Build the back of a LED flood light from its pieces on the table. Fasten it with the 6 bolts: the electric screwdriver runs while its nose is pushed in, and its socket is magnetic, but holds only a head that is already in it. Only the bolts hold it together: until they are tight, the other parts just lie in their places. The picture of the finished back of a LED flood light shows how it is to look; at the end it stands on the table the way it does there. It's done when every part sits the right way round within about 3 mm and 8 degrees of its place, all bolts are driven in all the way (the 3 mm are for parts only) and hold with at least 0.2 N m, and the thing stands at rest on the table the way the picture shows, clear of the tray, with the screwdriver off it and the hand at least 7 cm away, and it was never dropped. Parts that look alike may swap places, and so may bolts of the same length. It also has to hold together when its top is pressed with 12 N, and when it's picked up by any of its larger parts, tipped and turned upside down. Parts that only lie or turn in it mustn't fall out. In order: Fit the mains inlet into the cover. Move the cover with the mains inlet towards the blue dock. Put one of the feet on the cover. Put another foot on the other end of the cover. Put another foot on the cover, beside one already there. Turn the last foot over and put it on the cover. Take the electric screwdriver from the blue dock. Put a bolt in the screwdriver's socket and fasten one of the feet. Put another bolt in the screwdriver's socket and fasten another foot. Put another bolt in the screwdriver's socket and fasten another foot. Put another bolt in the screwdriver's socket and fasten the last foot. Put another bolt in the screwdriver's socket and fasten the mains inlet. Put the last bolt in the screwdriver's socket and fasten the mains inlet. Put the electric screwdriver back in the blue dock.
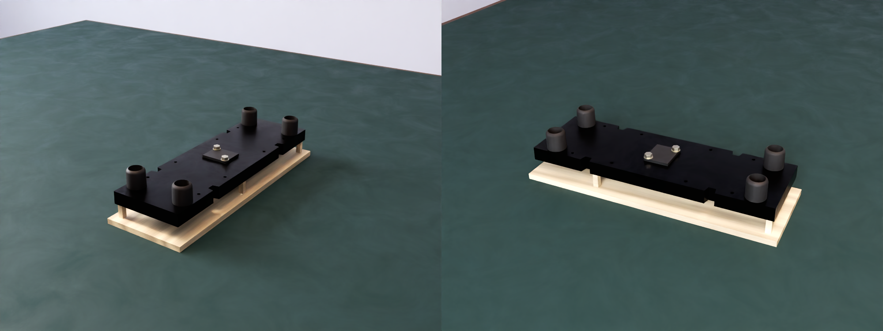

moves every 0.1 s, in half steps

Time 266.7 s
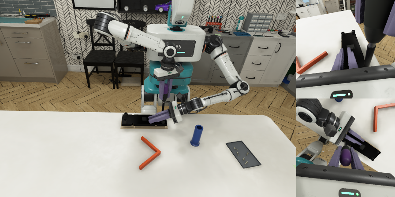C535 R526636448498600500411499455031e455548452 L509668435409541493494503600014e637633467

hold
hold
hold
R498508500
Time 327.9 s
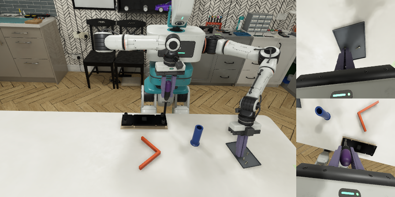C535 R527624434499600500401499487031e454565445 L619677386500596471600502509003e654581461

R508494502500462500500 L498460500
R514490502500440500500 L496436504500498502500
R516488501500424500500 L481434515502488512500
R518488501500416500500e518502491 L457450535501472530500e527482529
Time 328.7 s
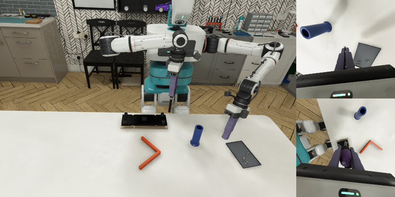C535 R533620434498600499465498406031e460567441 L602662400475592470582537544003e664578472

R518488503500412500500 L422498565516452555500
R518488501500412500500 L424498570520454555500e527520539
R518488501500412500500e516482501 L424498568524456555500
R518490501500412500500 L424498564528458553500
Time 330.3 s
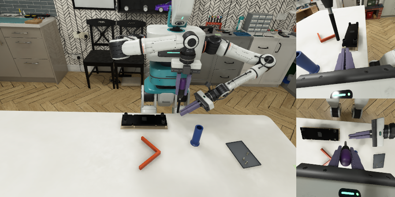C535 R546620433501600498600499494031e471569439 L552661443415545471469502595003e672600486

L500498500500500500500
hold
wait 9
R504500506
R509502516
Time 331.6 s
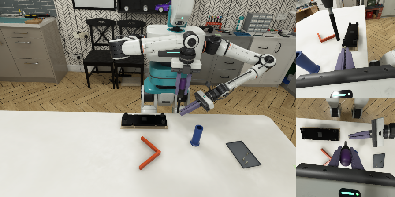C535 R546620434501600498600499493031e472569439 L552661443415545471469502595003e672600486

R515504525
R519504529
R517506527
R511508520500498500500
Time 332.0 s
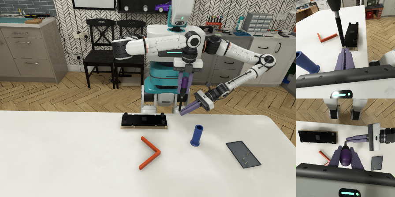C535 R550622440501600498600499494031e475569439 L552661443415545471469502595003e672600486

R506508510
R502506504
R502504500
hold
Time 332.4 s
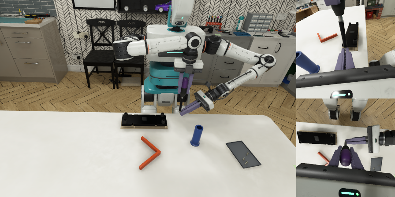C535 R550623441501600498600499494031e476570438 L552661443415545471469502595003e672600486

R500504500
R500506500
R500506500500520500500
R500504500500552500500
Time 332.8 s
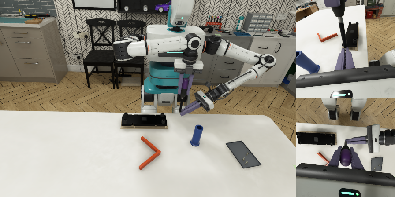C535 R551624441501600498599498489031e476570438 L552661443416545471469502595003e672600486

R500502500500574500500
R500502500500584500500
R500502500502588500500
R500502500502590500500
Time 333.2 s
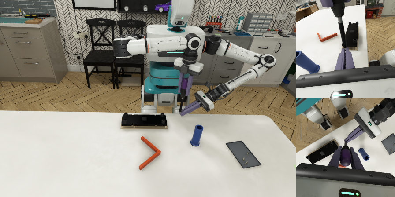C535 R550624441501600498580498440031e475567439 L552661443416545471469502595003e672600486

R500502498500590502500e500478504
R500502498500590502500
R500502500500568500500
R500500500500530498500
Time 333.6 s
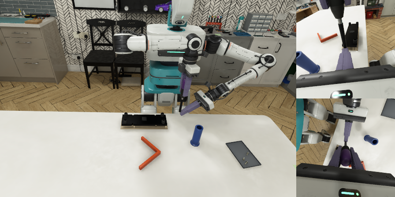C535 R549625441499600498523498403031e475563440 L552661443415545471469502595000e672599485

hold
hold
hold
hold
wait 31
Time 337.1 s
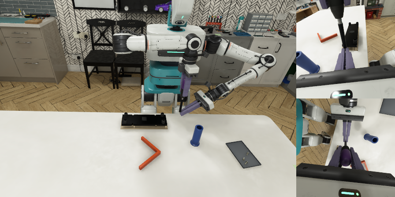C535 R549625441499600498520498402031e475563440 L552661443415545471469502595003e672599486

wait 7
L500500500500500500515
L500500500500500500511
hold
hold
hold
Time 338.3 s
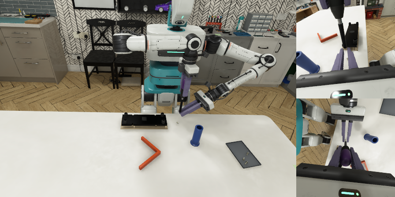C535 R549625441499600498520498402031e475563440 L552661443415545471469502595014e672599486

hold
hold
hold
R500496502
R500486502
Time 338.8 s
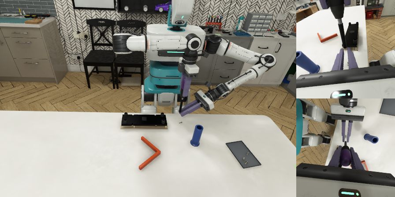C535 R549625441499600498520498402031e475563440 L552661443415545471469502595014e672599486

R500476502
R500464500
R502460500
R502466500
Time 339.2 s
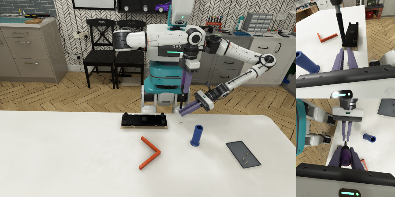C535 R549618441500600498520498402031e475560441 L552661443415545471469502595014e672599486

R500478500
hold
hold
hold
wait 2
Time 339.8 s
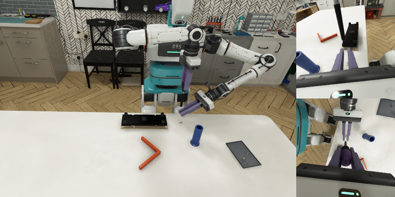C535 R549615441499600498520498402031e475559441 L552661443415545471469502595014e672599486

hold
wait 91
R490498498 L498500500490506494500
R476500493 L498502500480512485500
R456502489 L498506500467522473500
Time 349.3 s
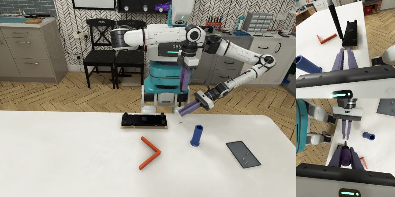C535 R546616440500600498520498402031e473560441 L552661442417548472476514596014e671600486

R438504484 L500506500455532464500
R423504477 L498506500451540460500
R413504475e421510519 L498506500451544458500
R411506475502502502500 L498506502451548458500
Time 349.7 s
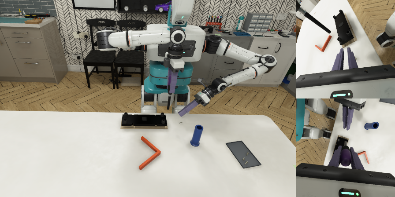C535 R529617435500600498520498402031e457562444 L552663442426562476514550585014e669599480

R413508475 L500506502453550458503
R413510475 L502506500457552459500
R413508475 L500506502459556461500
R417506475 L500506502463558461500
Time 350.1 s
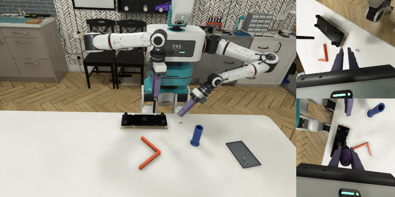C535 R510619430499600498520499402031e441567450 L552664442438576481560562550017e663592470

R425504478 L500508502465560461496
R445504482 L500506500467562463500
R464502489 L502504500471564465500e448450452
R482500495 L502504502475566465505
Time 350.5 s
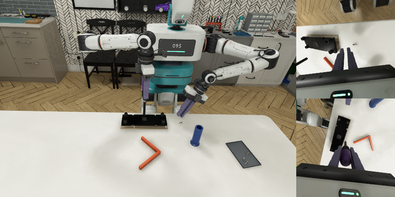C535 R499620426499600499520499402031e432570456 L552664441453588487588547500012e653583459

L502504500477568465500
L502506502479570465500
L502502500483572467500
L502502502487572470500
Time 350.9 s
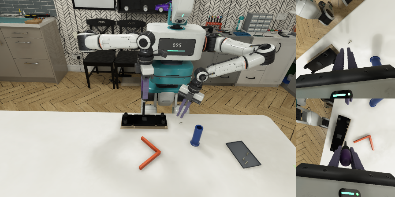C535 R499620427499600499520499402031e432569456 L552665441472596494583521448012e640574451

L502502502491574472503
L502502500495574472500
L502502500497574472500e437480482
L502512500499568476500
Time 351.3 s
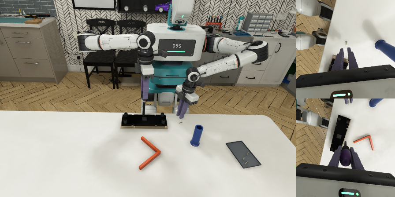C535 R499620426499600498520499402031e432570456 L552665441489599500551506414015e627570446

L502524500503558480495
L502530500502536488500
L502534502
L500522500498502500505
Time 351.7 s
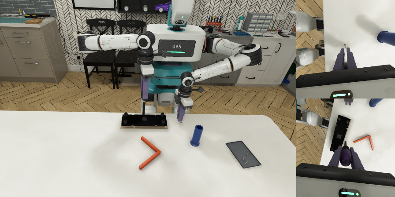C535 R499620426499600498520499402031e432570456 L552671441500600503525503403010e620573443

L500508500
hold
hold
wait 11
L500504500500498500500
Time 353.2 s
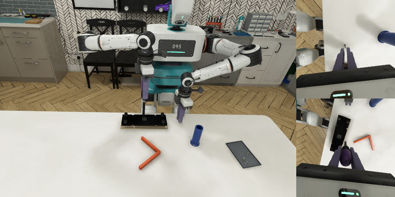C535 R499620427499600498520499402031e432570456 L552672441500600503525503403010e620573443

L500508500
L500510500500496500500
L500510500
L502510500500496500500
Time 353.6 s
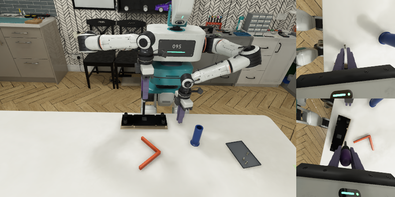C535 R499620427499600498520499402031e432570456 L552674441500600503527503404010e620575443

L502510500
L502510500
L500510500
L500510500
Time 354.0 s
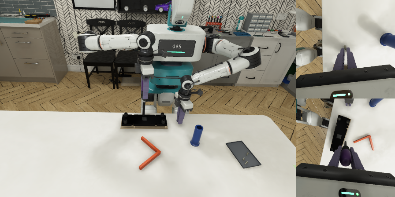C535 R499620427499600498520499402031e432570456 L552676441500600503529503404010e620576443

L500510500
L500510500
L500510500
L500508500
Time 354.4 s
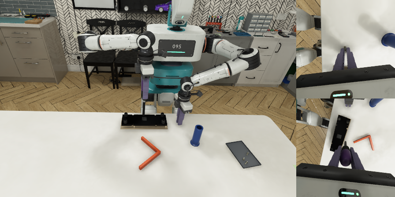C535 R499620427499600498520499402031e432570456 L552679441500600503528503404010e619578442

hold
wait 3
L500504500500500500490
hold
hold
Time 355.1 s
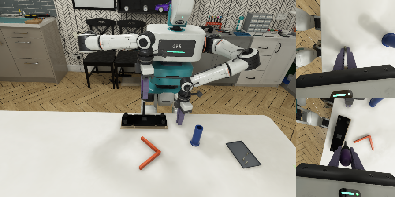C535 R499620427499600498520499402031e432570456 L552679441500600503528503404010e619578442

hold
hold
hold
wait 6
L502500498e496492500
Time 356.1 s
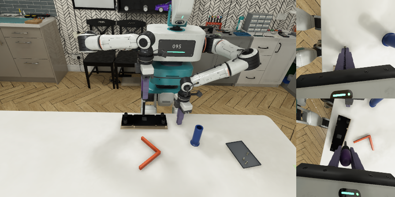C535 R499620427499600498520499402031e432570456 L552679441500600503528503404003e619578442

L502486498
L500464500500498500500
L498438502500494502500
R498498500 L498428500500484506500
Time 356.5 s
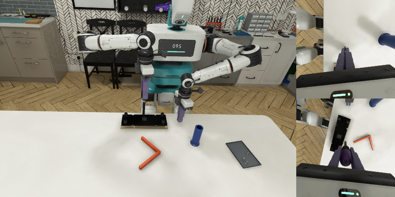C535 R499620426499600499520499402031e432570456 L552672441499600502530503405003e621573443

L496446500497460518500
L496472500497440526500e561490524
Re500496502 L496490500501432532500
L496496498505430534500
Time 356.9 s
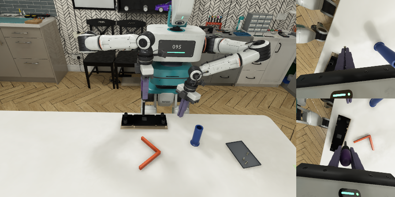C535 R498620426499600499520499402031e432570456 L552664441481598497564510423003e633570448

L496500500509430536500
R502500500 L496502500513432536500
L496500500517434539500
L496498500519436541500e567546544
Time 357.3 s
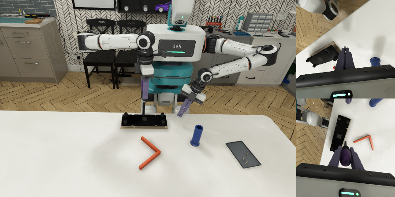C535 R499620426499600499520499402031e432569456 L551664441461592491586533460003e648578455

R500498500 L498498500523438541500
R502498500500498500500 L498498498527440541500
R510500500500490500500 L498500498531442543500
R524496503500478500500 L498498498535444543500
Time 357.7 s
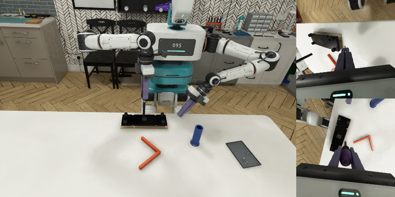C535 R499620426499600499523499403031e433569456 L551664441438576483575564514003e661590467

R544492509500464500500 L498496500539446543500
R562488512500450500500 L498496500541450545500
R580486515500436500500 L500496500542454547500
R591486517500426500500 L500494500544456547500
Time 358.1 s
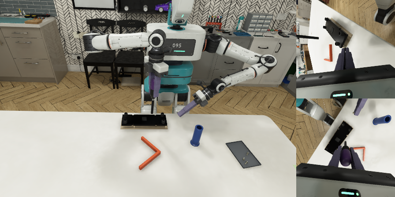C535 R513618428499600498556499417031e443567449 L551664442422559477537572559003e668599479

R595486517500422498500 L500494500546460548500
R592484515500426498500 L498494500547466546500e506488500
R570488512500442498500e563494482 L500496496537476535500e493458466
R548490508498460498500 L500496496525484523500e485454459
